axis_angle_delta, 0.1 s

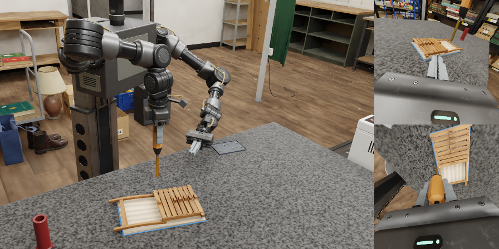R 455 -282 250, 0 0 -100, 73 -68 0, 31. L 490 -80 102, 17 -97 -16, -99 -17 0, 2. Base. Camera 1045 -1163 829, -43 79 -44, 87 50 5

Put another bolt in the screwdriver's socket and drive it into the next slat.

right position: 0.4 3.6 3.8; gripper: 0.0
left position: 0.0 0.0 0.0; gripper: 0.3
